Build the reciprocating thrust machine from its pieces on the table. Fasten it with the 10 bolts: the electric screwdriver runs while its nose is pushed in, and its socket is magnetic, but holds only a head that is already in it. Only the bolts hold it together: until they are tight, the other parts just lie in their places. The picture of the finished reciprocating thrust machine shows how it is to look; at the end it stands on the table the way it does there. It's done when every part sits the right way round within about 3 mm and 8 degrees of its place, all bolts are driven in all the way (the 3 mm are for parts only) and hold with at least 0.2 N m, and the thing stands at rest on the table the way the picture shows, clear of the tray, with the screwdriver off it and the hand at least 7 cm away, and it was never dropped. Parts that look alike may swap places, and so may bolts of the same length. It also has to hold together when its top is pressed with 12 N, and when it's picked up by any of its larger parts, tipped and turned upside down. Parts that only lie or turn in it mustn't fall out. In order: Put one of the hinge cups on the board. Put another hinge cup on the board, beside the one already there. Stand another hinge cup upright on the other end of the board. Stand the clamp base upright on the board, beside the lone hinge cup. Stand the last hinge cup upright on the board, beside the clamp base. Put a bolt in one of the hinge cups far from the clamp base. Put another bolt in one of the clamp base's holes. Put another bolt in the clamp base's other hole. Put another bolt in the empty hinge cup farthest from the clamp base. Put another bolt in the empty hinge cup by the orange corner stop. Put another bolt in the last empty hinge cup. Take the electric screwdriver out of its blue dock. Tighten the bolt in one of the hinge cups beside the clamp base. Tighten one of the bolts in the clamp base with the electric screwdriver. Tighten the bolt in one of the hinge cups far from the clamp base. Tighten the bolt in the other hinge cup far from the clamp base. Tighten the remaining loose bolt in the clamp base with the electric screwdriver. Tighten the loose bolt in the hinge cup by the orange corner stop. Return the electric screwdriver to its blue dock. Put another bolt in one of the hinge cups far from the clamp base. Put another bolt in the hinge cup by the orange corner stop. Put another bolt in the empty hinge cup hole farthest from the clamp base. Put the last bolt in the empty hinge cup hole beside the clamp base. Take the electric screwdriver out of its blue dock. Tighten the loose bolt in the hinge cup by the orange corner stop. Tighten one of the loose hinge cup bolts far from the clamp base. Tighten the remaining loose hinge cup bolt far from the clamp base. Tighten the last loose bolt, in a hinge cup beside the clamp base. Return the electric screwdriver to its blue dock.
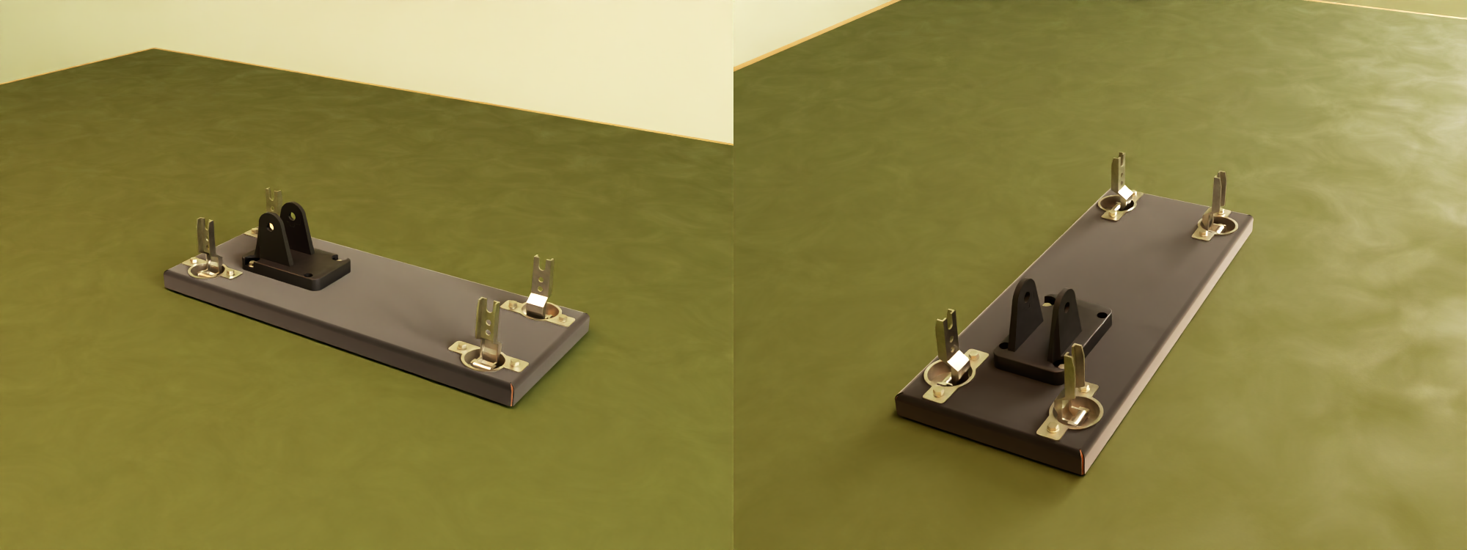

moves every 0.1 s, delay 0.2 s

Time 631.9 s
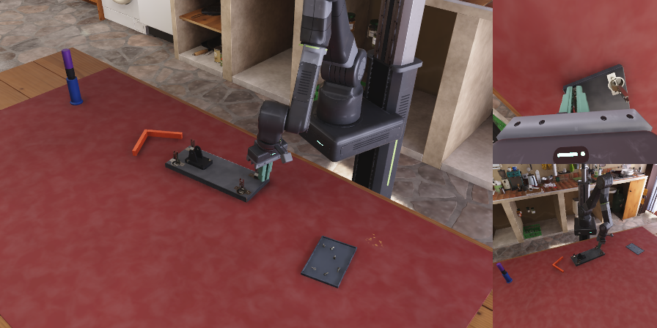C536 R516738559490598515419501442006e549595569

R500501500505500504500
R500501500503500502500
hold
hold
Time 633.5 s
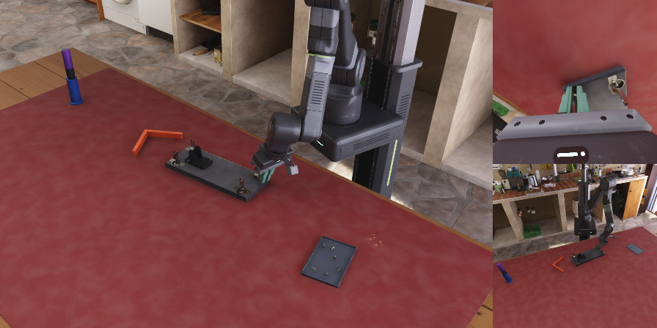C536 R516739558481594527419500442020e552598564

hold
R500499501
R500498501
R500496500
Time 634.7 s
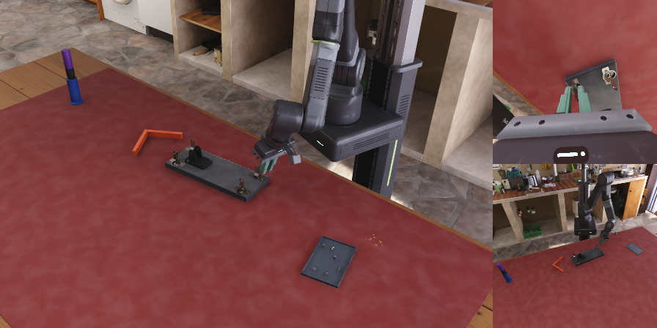C536 R517728557481594527419500442012e557591572

hold
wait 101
R501499500
R503499495500499499500
R506499489499498499500
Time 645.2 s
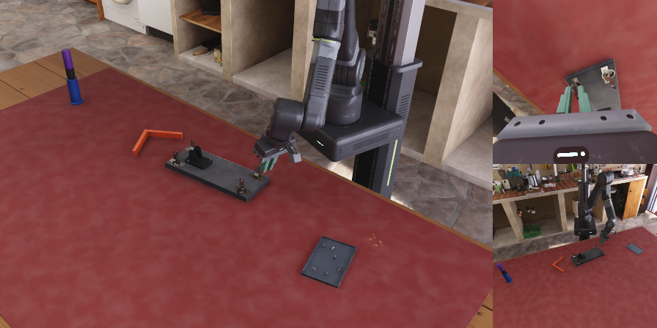C536 R517727557481594527419500442012e557591572

R510500481498496498500
R515500473498495496504
R518499465498493495500
R521498460498492495500
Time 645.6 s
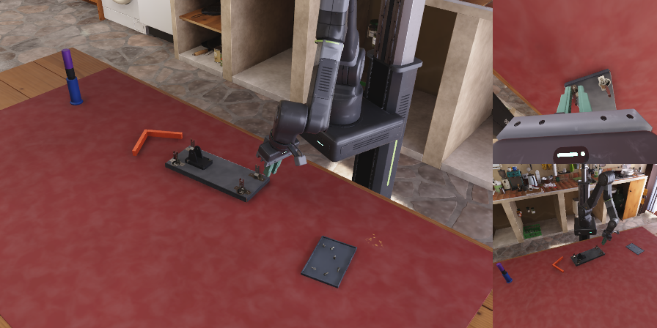C536 R520727550482595525422501438012e559591570

R523498457497491495500
R523498455496491495500
R522498455496491495500
R522498456496491495500
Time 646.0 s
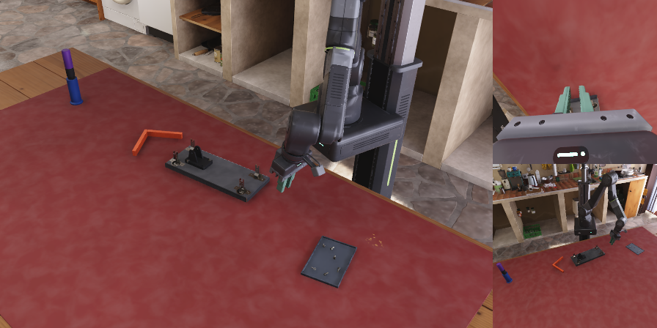C536 R530727531486597520430504428016e564594565

R522498456497491495500
R523498455496491495500
R523498455496491496500
R523497456496491496500
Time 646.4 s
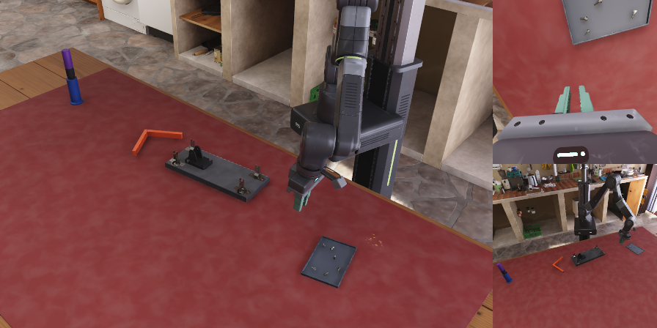C536 R539726511491599513441505419016e569598559

R523498456496491496500
R523498456496491496504
R522500458496491496500
R520503462496492496500
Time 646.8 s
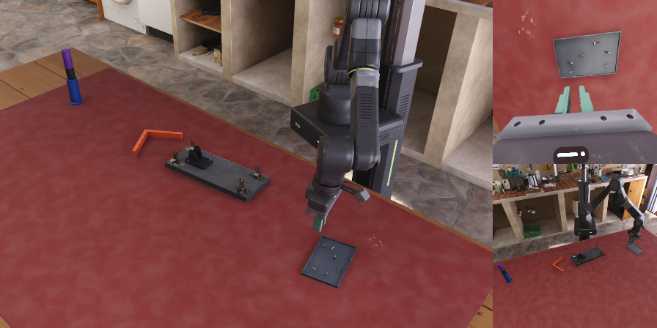C536 R549726491495600507453504412016e573604552

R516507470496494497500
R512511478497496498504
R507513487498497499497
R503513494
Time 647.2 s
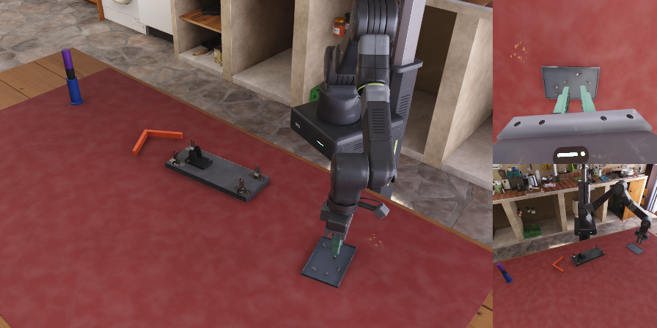C536 R557728475500600502464501407020e576611545

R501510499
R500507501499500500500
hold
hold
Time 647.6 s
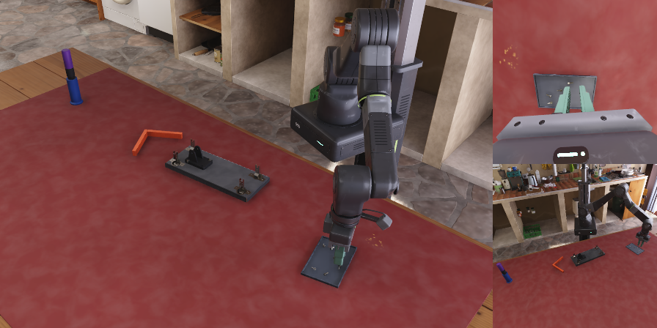C536 R559734472500600501465501406017e577616542

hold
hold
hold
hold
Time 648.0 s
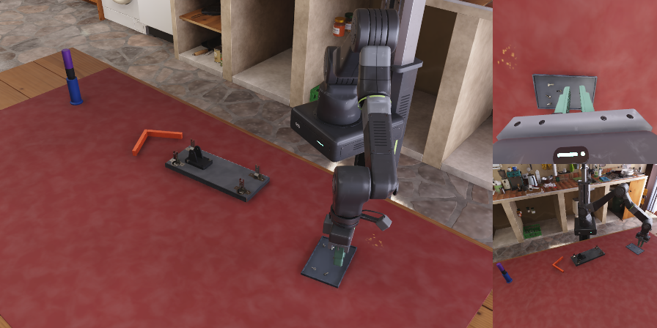C536 R559734472500600500465500406017e577616542

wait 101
R500498504
R499496508500499500500
R497493515
R495490522500498500500
R494489528500497500500
R493489533500497500500
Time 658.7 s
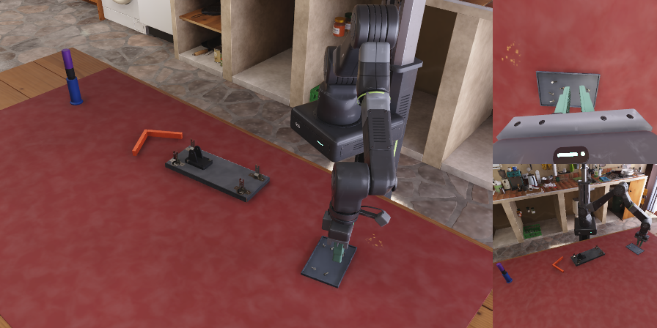C536 R558733475500600500466500406017e577614544

R493493532500497500500
R494500526
R496506518500499500500
R497510510500499500500
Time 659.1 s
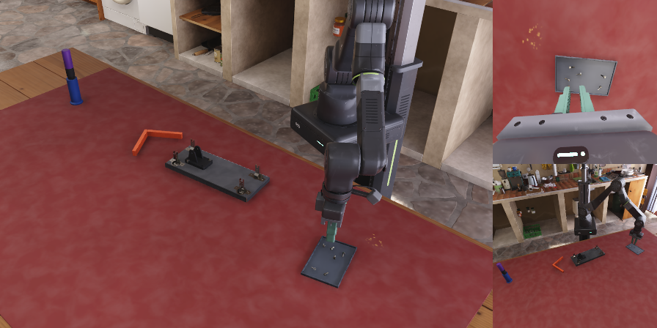C536 R555729488500600500471500404017e575605551

R498510505
R499507502
R500504501
hold
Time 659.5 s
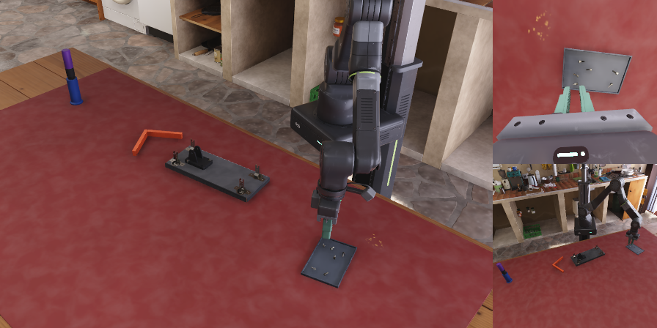C536 R554733493500600500472500404017e574605552

hold
hold
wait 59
R500502501
R500506501
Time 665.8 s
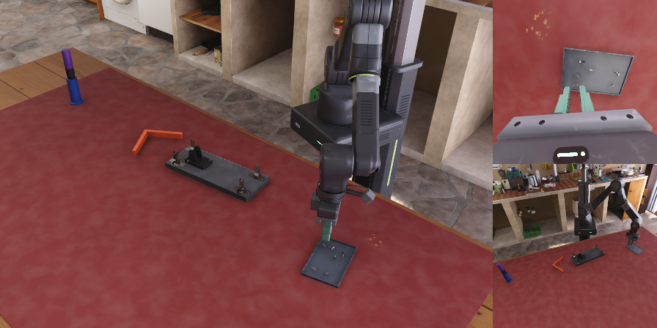C536 R554734493500600500472500404017e574605551

R501511501500501500500
R501514501500502500500
R500513501
R500511500
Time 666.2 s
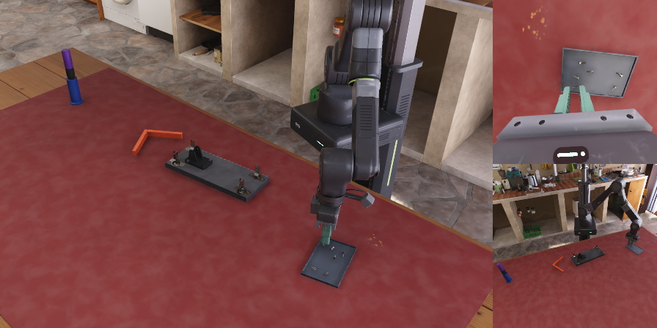C536 R554739493500600500470500404017e574608548

R500507500
R500504501
hold
R500500502
